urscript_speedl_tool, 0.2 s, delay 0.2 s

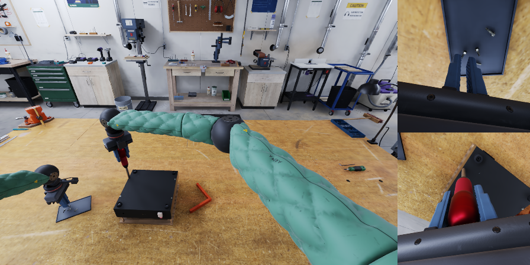R -362 551 632, 0 100 -1, 71 1 70, 35. L -672 781 537, 0 100 0, 18 0 -98, 10. Camera 1573, 0 54 84, 100 -1 0

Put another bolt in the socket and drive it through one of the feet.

speedl(in_tool([0.005, -0.002, -0.040, 0.00, 0.00, 0.00]), a=5) # right
rq_move(198) # right
speedl(in_tool([-0.006, -0.011, 0.028, -0.01, 0.01, 0.27]), a=5) # left
rq_move(233) # left
